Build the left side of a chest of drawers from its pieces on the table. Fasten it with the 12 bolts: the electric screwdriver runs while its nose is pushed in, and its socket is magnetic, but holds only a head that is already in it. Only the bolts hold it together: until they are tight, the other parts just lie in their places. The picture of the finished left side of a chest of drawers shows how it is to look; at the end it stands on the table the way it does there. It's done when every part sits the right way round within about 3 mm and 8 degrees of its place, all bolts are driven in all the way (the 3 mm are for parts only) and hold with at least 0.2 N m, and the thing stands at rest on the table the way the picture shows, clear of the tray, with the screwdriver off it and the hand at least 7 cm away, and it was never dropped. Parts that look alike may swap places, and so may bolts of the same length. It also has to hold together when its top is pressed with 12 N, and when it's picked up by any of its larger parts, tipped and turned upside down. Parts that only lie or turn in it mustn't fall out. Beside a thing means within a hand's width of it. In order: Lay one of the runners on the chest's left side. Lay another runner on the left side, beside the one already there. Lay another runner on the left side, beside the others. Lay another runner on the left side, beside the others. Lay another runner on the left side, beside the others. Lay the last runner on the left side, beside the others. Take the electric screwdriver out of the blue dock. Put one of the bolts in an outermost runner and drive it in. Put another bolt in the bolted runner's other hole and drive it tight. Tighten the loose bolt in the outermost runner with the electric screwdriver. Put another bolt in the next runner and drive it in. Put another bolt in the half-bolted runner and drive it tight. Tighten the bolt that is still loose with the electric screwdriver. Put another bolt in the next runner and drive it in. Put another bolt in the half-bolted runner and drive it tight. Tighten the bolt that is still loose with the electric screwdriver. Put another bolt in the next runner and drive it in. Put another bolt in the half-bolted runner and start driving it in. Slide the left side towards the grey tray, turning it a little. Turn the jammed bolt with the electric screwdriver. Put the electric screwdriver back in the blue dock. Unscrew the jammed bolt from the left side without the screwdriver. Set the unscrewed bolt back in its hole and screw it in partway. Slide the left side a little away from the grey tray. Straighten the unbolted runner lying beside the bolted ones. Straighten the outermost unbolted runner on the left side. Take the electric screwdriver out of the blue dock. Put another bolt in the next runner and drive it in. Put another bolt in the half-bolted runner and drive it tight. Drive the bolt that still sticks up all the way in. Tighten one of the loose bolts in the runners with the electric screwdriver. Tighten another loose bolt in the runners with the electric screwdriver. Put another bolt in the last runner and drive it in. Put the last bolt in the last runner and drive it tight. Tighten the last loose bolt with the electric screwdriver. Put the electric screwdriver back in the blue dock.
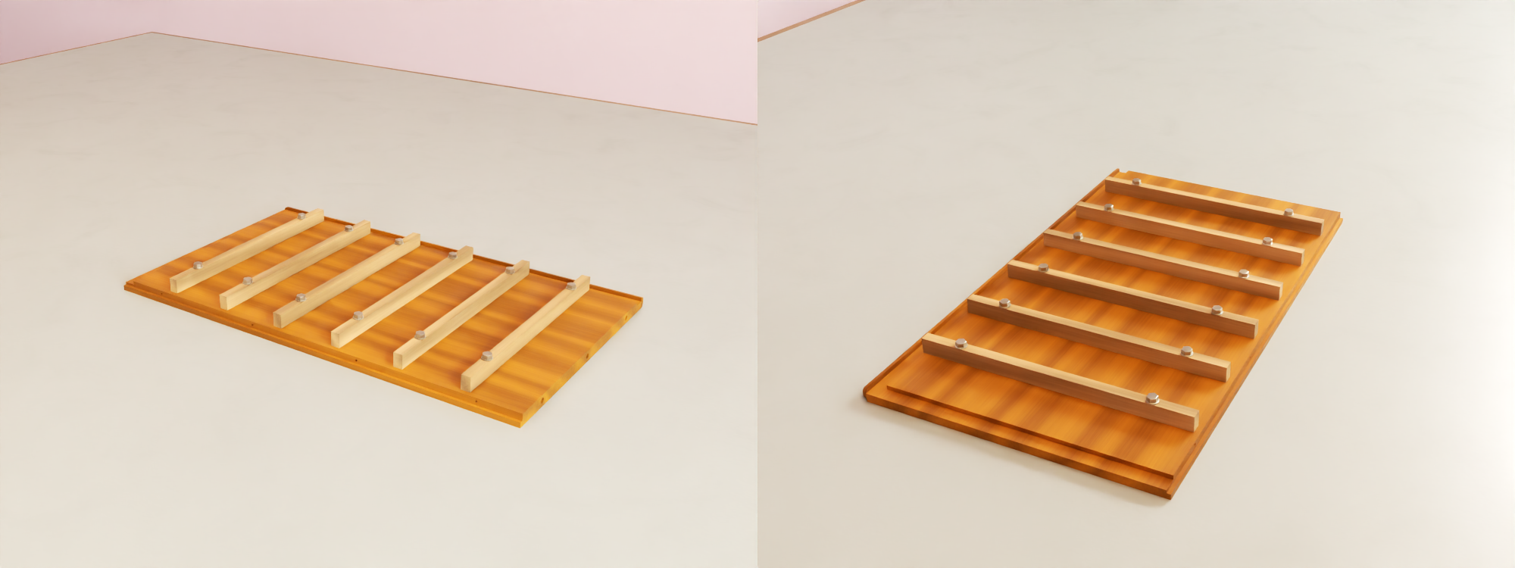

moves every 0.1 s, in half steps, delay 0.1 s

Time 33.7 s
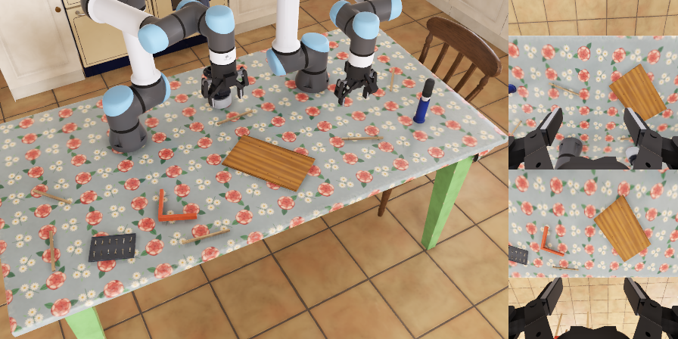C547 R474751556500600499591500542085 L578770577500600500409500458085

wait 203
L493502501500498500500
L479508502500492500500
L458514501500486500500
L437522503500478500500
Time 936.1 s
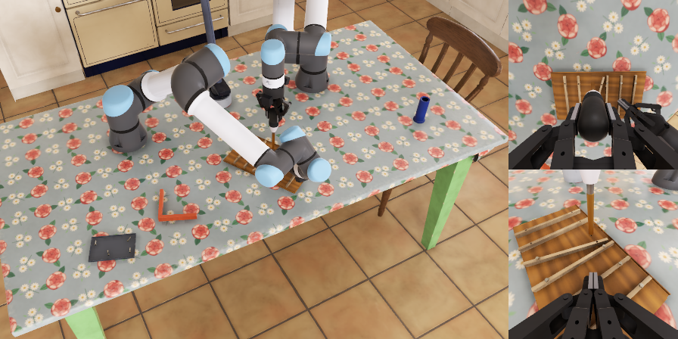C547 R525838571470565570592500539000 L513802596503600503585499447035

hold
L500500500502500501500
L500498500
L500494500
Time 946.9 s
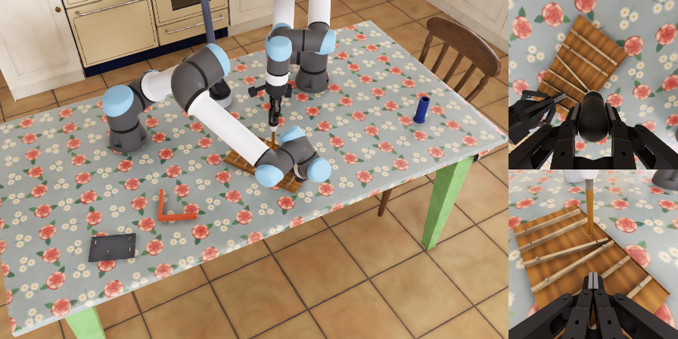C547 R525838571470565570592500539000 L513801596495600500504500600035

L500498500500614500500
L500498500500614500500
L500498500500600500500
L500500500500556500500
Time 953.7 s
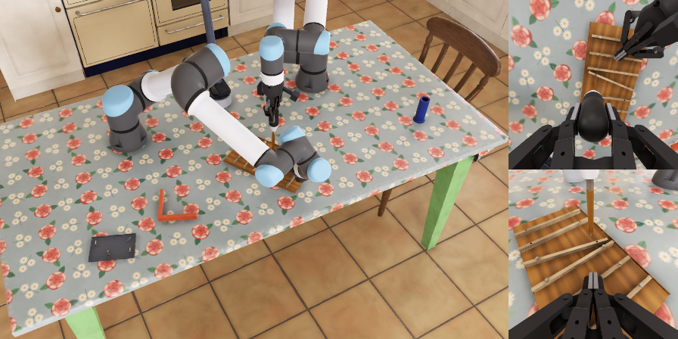C547 R525838571470565570592500539000 L513801596504600497451500413035

L500498500500614500500
L500498500500614500500
L500500500500614500500
L498498499500616500500
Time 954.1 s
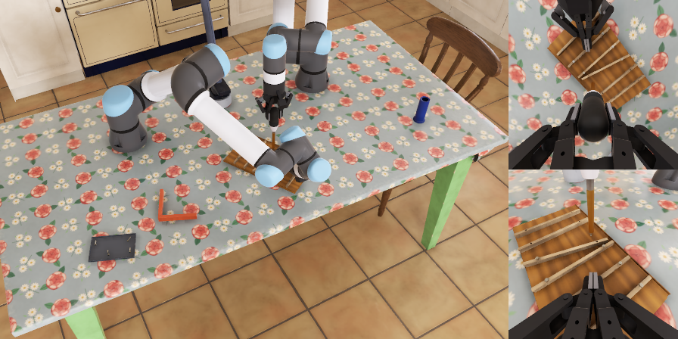C547 R525838571470565570592500539000 L513801596500600495402499481035

L500498500500616500500
L500498500500614500500
L500498500500614500500
L500498500500614500500
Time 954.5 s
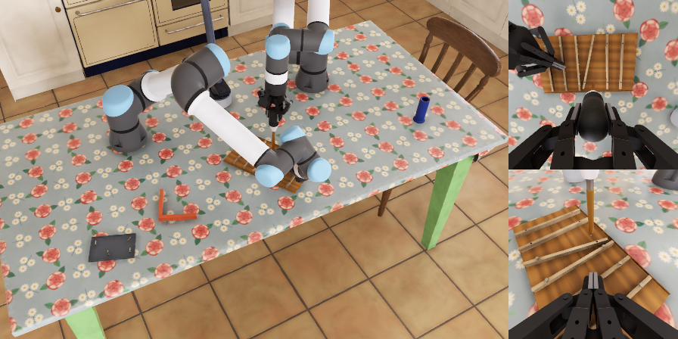C547 R525838571470565570592500539000 L513801596496600496423500564035

L500500500500616500500
L499500502500614500500
L500498500500614500500
L500496500500614500500
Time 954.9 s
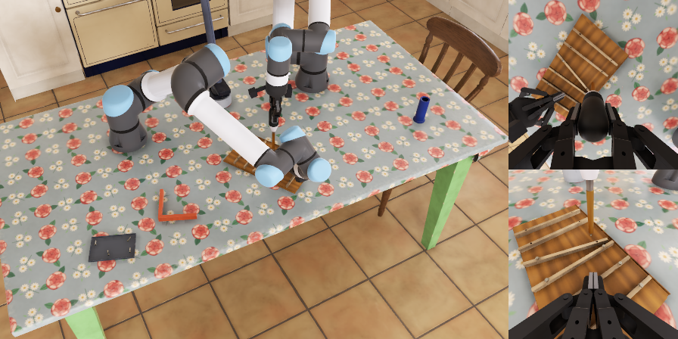C547 R525838571470565570592500539000 L513801596495600500500500600035

L500498500500614500500
L500498500500614500500
L500498500500608500500
L500500500500566500500
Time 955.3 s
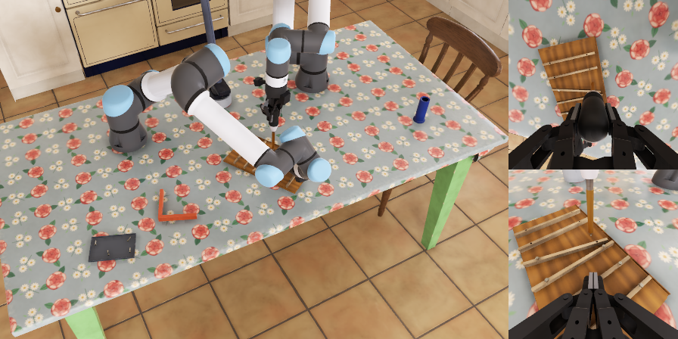C547 R525838571470565570592500539000 L513801596497600504576500565035

L500502500500522500500
hold
hold
L500498500500502500500
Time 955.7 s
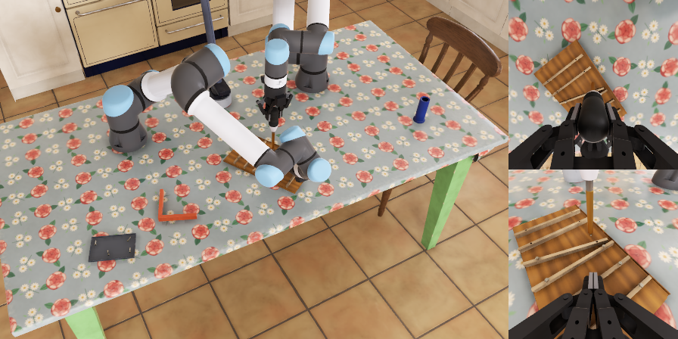C547 R525838571470565570592500539000 L513801596498600505592500539035

hold
hold
hold
hold
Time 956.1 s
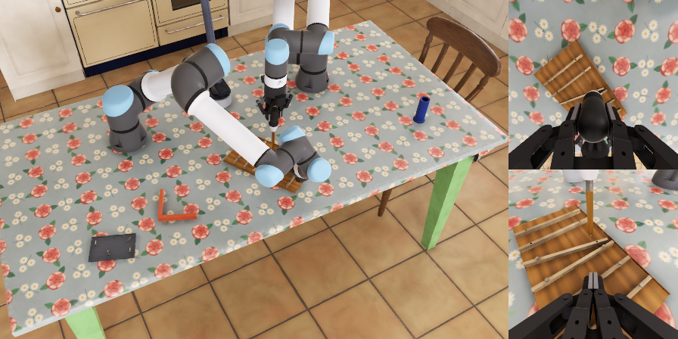C547 R525838571470565570592500539000 L513801596498600505592500539035

hold
L500500500
L502502501
L502504501
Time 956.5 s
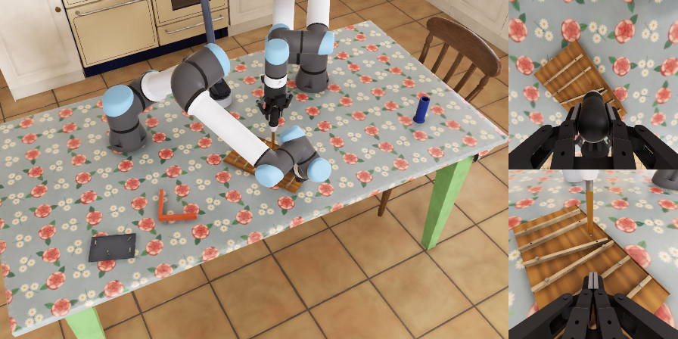C547 R525838571470565570592500539000 L513801596498600505592500539035

L500504500
L500504500500498500500
L500504500500490500500
L500502500500478500500
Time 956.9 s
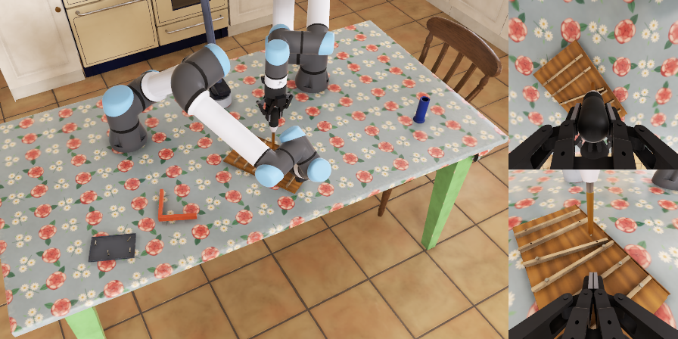C547 R525838571470565570592500539000 L513802596498600505592500539035

L500502500500474500500
L500500500498470499500
L500498500500448500500
L500500500500422500500
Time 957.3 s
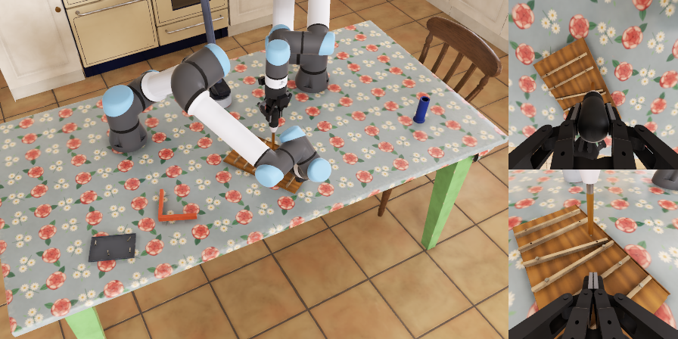C547 R525838571470565570592500539000 L513802596497600504583500556035

L500500500500412500500
L498500499501410498500
L498500499501410498500
L500502500500410500500
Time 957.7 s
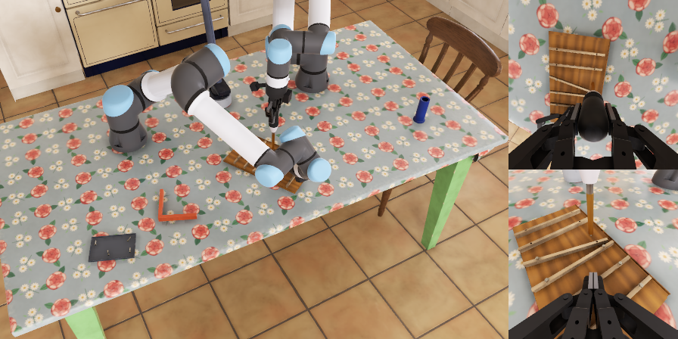C547 R525838571470565570592500539000 L513802596495600502533500594035

L502500501500410500500
L500500500500408500500
L500500500501408498500
L500500500501410498500
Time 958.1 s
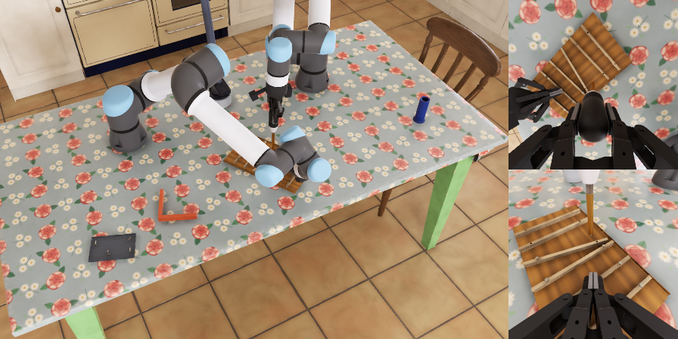C547 R525838571470565570592500539000 L513802596495600498465500594035

L500500500500410500500
L503502499500410500500
L501500498501408498500
L500500500501408498500
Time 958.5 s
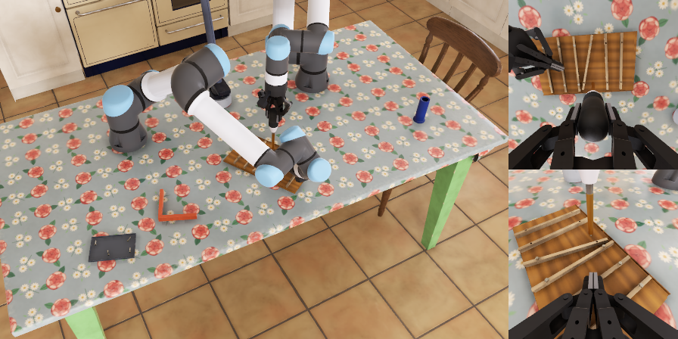C547 R525838571470565570592500539000 L513802596497600495414499550035

L502500501500410500500
L502500501500410500500
L500500500503410499500
L500502500501410498500
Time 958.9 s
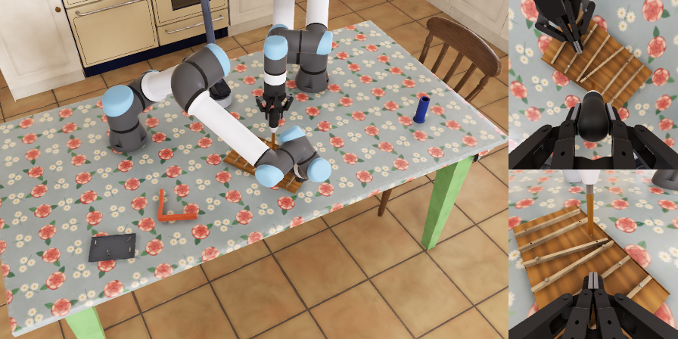C547 R525838571470565570592500539000 L513802596500600494402499483035

L502500501500408500500
L502500501500408500500
L500500500502410501500
L500500500500408500500
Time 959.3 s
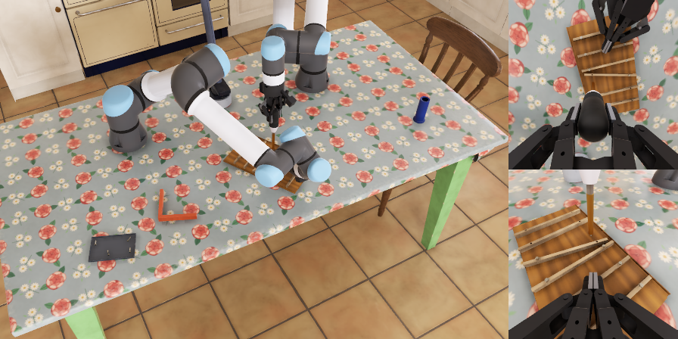C547 R525838571470565570592500539000 L513802596503600496435499424035

L499500502500410500500
L500500500502410501500
L500500500502410501500
L500502500500410500500
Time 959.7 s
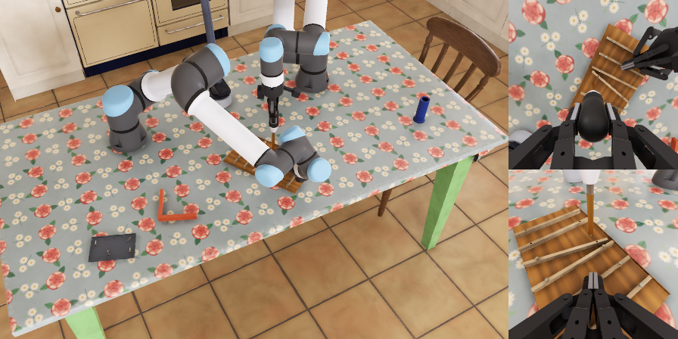C547 R525838571470565570592500539000 L513802596505600499499499400035

L499500502500408500500
L500500500500410500500
L500500500500410500500
L500500500500430500500
